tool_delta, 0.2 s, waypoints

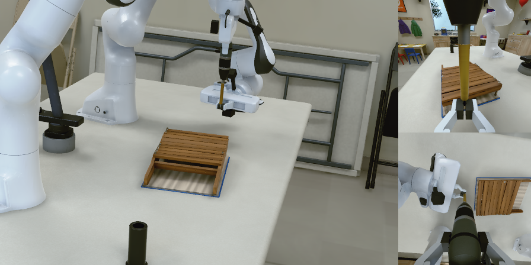R 117 414 1939, 0 100 1, -14 1 -99, 37. L 121 608 1950, -44 7 -89, -90 0 44, 2. Camera 751, 3 34 94, 100 -8 0

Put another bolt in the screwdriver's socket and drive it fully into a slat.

R500500500500500500465 L500500499500500500512
